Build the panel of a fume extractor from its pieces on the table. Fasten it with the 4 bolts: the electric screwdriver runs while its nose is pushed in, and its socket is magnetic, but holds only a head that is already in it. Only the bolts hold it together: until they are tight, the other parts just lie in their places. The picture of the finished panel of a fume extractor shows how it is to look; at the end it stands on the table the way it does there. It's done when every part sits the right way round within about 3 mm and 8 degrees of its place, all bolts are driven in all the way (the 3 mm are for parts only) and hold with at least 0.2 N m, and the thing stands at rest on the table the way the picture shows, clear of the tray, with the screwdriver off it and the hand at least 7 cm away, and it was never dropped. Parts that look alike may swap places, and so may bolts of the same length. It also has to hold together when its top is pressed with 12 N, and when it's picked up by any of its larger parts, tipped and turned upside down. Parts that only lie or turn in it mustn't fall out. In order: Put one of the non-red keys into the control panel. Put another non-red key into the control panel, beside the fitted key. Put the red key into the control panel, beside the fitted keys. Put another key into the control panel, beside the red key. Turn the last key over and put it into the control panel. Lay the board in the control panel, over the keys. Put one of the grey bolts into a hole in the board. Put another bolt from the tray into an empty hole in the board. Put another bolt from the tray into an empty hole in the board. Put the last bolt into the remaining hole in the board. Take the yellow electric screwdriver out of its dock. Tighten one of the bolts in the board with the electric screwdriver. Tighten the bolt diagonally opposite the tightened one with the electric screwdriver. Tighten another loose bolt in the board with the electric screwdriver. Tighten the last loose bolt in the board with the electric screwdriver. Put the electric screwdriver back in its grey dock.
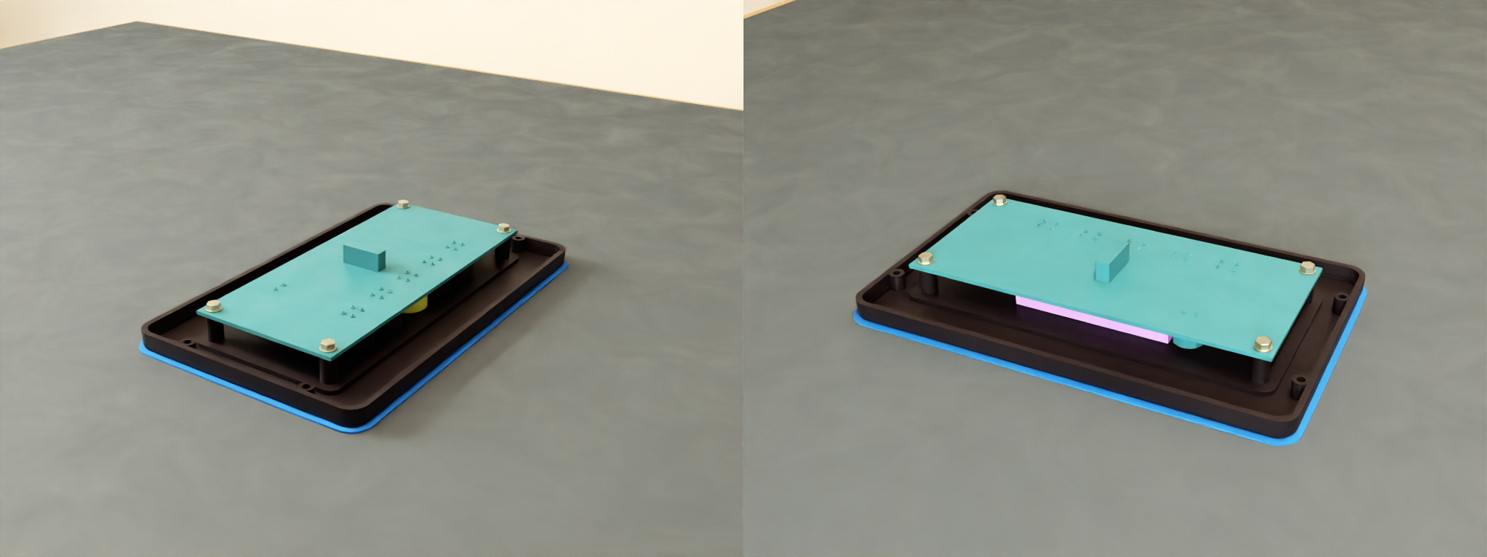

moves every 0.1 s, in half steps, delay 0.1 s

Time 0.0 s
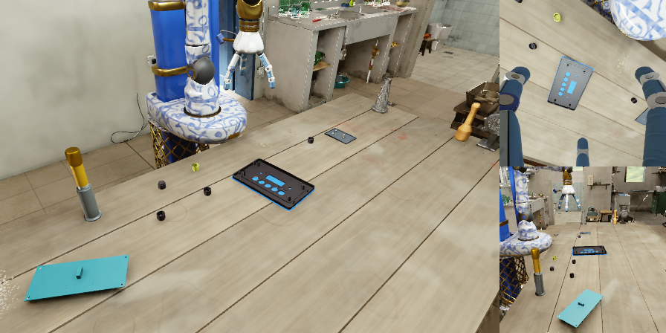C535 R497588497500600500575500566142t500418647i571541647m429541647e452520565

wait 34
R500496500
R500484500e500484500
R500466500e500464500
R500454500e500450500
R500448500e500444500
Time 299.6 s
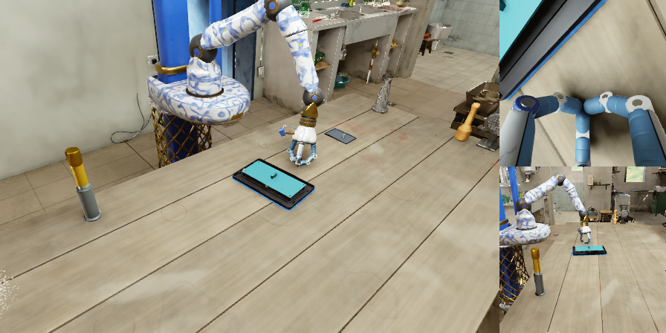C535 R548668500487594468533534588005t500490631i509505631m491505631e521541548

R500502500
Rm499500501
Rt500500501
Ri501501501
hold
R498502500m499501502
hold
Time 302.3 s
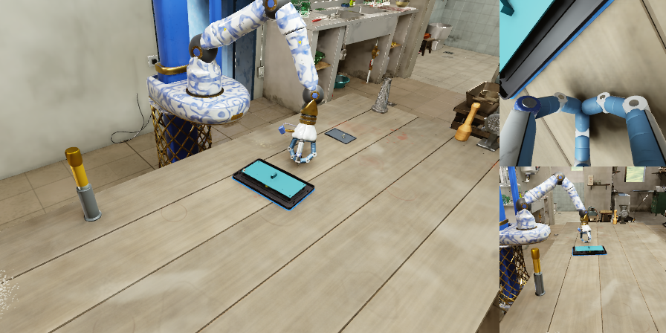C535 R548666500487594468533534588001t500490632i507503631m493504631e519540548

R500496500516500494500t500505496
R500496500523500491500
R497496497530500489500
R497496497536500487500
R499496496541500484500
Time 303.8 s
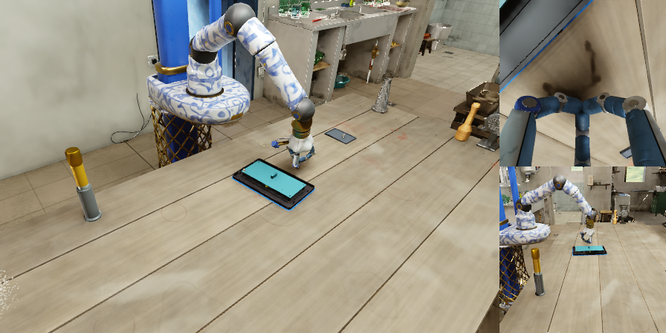C535 R548665500510596527534471589001t500490632i507503632m493504632e491547509

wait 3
R500500500
hold
hold
R500500500
R500502500t500505497
R500504502
R500504500
R500504500
hold
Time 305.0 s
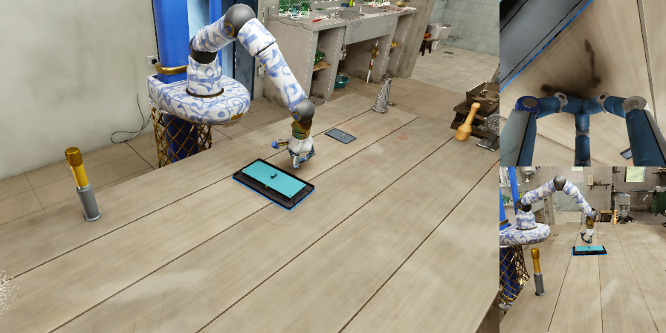C535 R548666500510596528534471589001t500490633i507504632m493504632e491548509

R500502500
R500500500
hold
Rm507497495
hold
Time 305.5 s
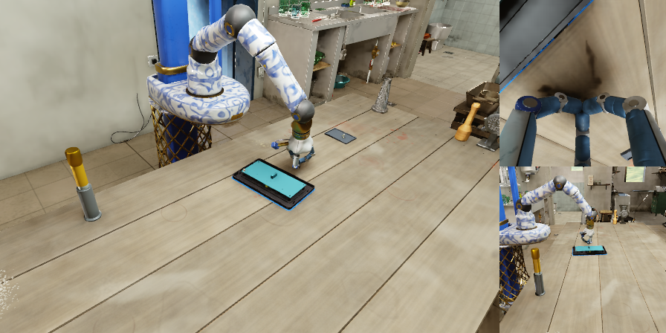C535 R548666500510596527534471589001t500491633i507504632m493504632e491548509

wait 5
Rt500504497i494498496m506497496
Rt500503498i496498497m505498497
Rt500502498i496499498m504498498
Ri497499498m503499498
Rt500501499i498499499m502499499
Rt500501500i499500500m501500500
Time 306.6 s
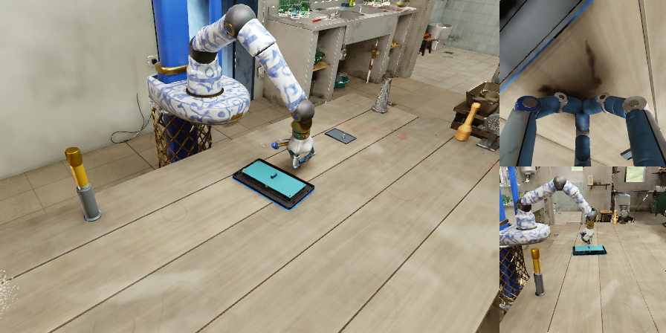C535 R548666500510596527534471589001t500490633i507504632m493504632e491548509

Rt500499500i501500500m499500500
Ri501501500m499501500
Rt500497500i502501500m498501500
Ri503502500m497502500
Rt500498500
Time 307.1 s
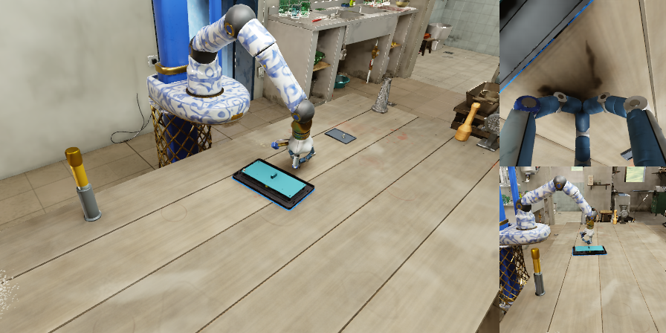C535 R548666500510596527534471589004t500489633i508504632m492504632e491548509

Ri502502501
Rm499501501
Rm499501501
Rt500498500i502501500m498501501
R500500500498500501500m498501500
R500502500493500502500
R502504500486500505500
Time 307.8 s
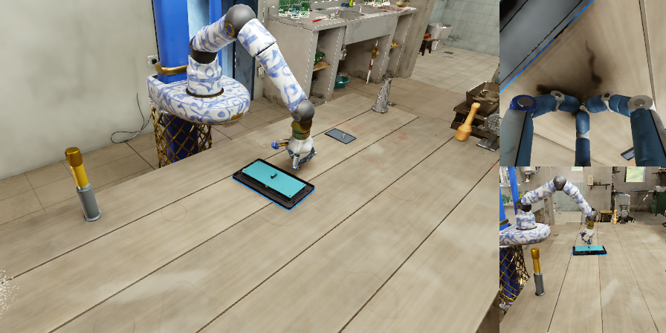C535 R548666500510596527534471590012t500486633i512507632m488507633e491548509

R501504502480500507500
R500504502475500508500
R500502502475500510500
R500498500477500509500
R502496499480500507500
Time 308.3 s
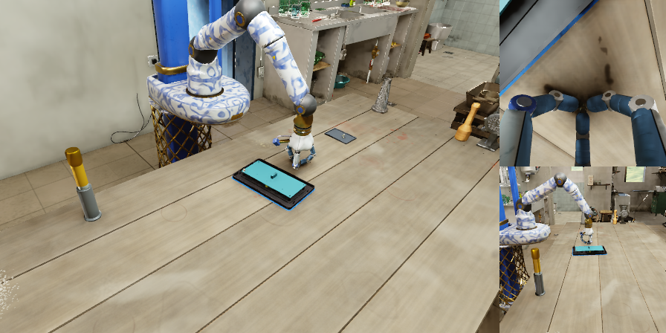C535 R548667500505599512535487593013t500485633i512507632m488507632e499542518

hold
hold
hold
hold
Rt500505500i496498500m504498500
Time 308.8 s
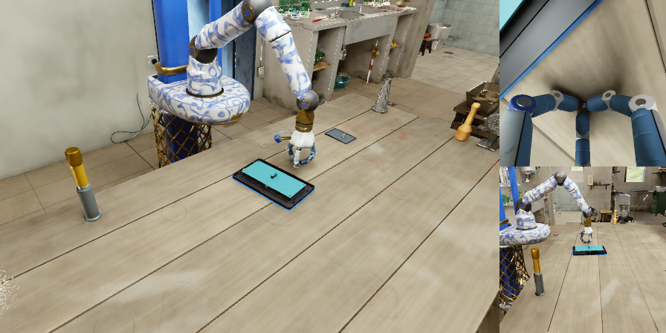C535 R548667499501600501536499593013t500485633i512507632m488507632e503540523

hold
Rt500505500i496498500m504498500
Rt500505500i496497500m504497500
Rt500501499i499499499m502499499
Ri498499498m502499498
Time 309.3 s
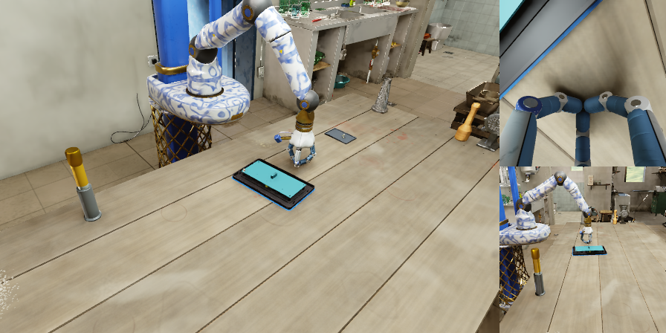C535 R548667499501600501536499593005t500490633i509505633m491505633e503540523

Rm502499497
Rt500501499m502499498
hold
Rm501500500
hold
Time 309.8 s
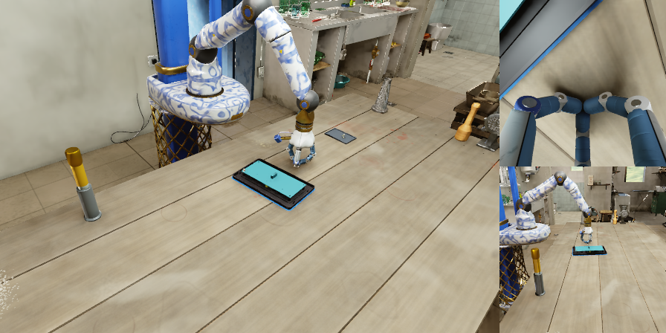C535 R548667500501600501536499593004t500490632i509505632m492505632e503540523

hold
hold
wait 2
Rm501499499
hold
hold
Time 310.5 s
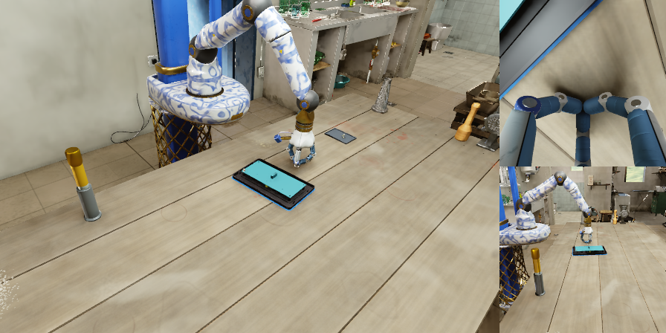C535 R548667500501600501536499593004t500490632i509505632m492505632e503540523

hold
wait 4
Rm500499500
R501500502500500502500
R501496502
R500490502m501499500
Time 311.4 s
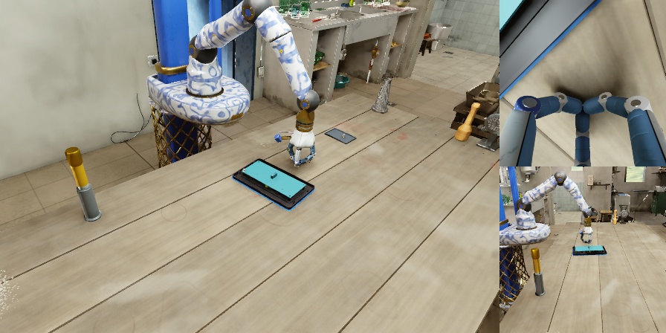C535 R548667500500600501536499593003t500490632i508505632m491505632e503540524

R498478500m502499499
R499466496498500500500
R496462483496500501500
R491464469491500504500t500501499
R489470448486500507500
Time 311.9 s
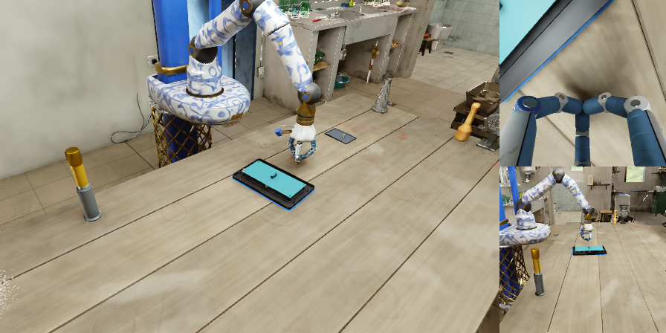C535 R548660498500600499536501593002t500491632i508505631m492504632e501536525

R487478429480500507500i499499500
R485486414475500508500t500501500
R482488407473500510500
R482488401472500512500
R483490395470500511500i498499499
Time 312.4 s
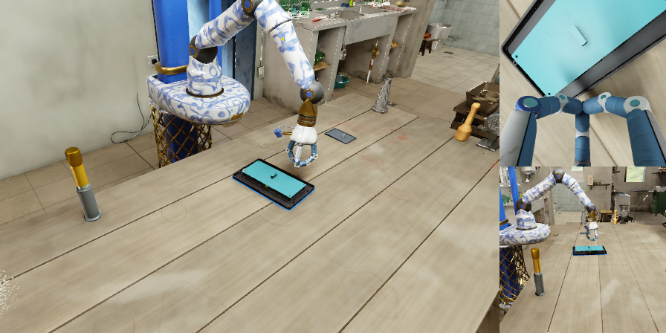C535 R543654476492597478534523591002t500491632i508504632m492504632e503536527

R487492404473500510500
R489496421477500509500
R492498440482500506500
R494498459486500505500
R497498479491500502500
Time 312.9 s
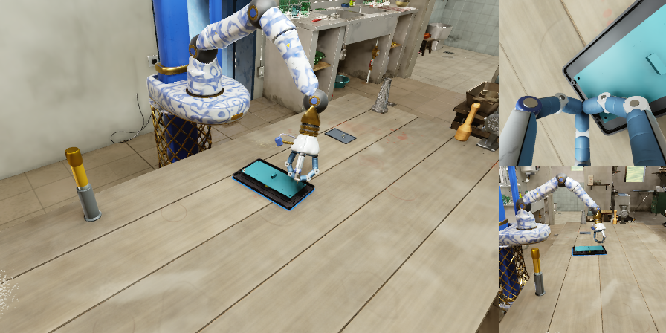C535 R540653455485591461532541585002t500491632i508504632m492504632e508543525

hold
Rm501499500
R500500500
hold
Ri498499498
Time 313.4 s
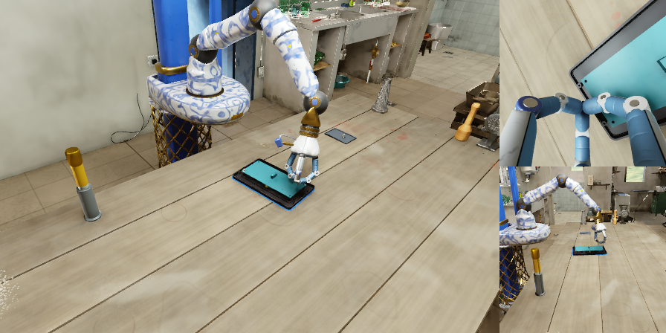C535 R540653452484589458532545583002t500491632i508504632m492504632e509544526

hold
hold
hold
hold
hold
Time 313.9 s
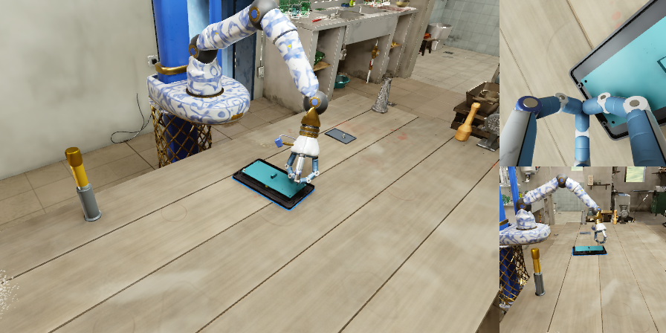C535 R539653452484589458532545583002t500491632i507504632m492504632e509544526

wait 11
Rm502499499
hold
hold
hold
hold
Ri498500499
hold
hold
hold
hold
hold
Ri499499499
hold
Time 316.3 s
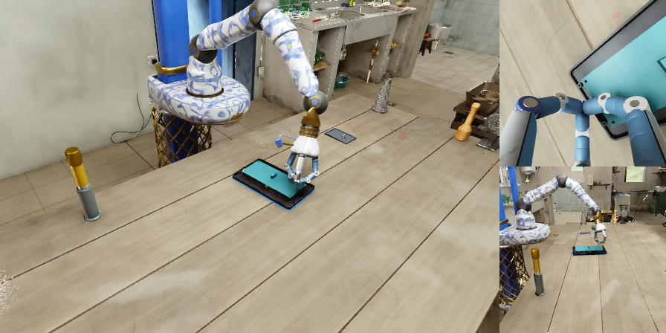C535 R539653452484589458532545583002t500491632i507505632m492504632e509544526

hold
hold
Ri498499499
hold
hold
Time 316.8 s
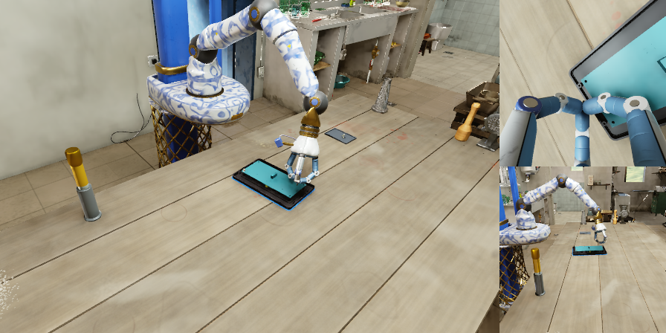C535 R539653452484589458532545583002t500491632i508504632m492504632e509544526

hold
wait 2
R498502500
R492508498
R485516494
R480524489
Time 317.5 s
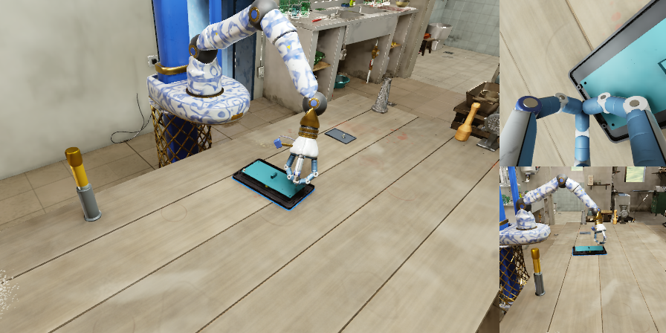C535 R539653452484589458532545583002t500491632i507504632m492504632e509545526

R479528486
R481526487
R486518490
R493512496
hold
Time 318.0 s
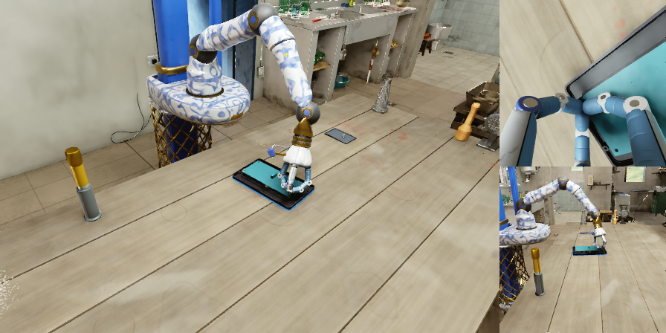C535 R534660449484589458532545583002t500491632i507504632m492504632e508548523

R500500500
hold
hold
R500500500
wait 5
R500502500
hold
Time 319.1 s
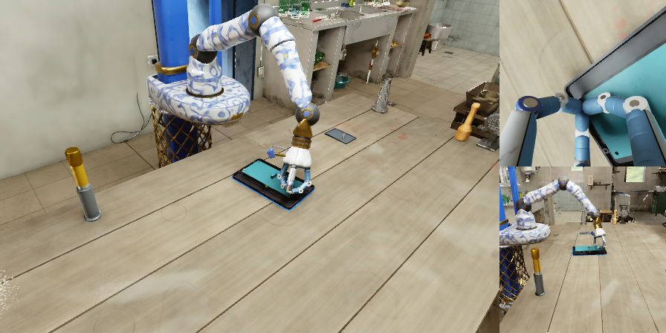C535 R534661448484589458532545583002t500491632i507504632m492504632e509548522

R500502500
R500500500
hold
Ri498499498
hold
